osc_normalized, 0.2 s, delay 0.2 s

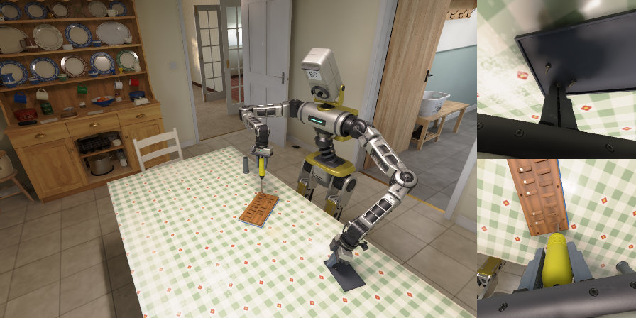R 387 -114 221, 1 0 -100, 52 -86 1, 32. L 440 432 18, 28 -26 -93, 66 75 -1, 1. Base. Camera 1138 885 936, -46 -76 -47, -84 54 -5

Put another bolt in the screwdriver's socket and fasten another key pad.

[0.002, -0.001, 0.024, 0.000, 0.000, 0.000, 1.00, 0.000, 0.000, 0.000, 0.000, 0.000, 0.000, 1.00, 0.000, 0.000, 0.000]
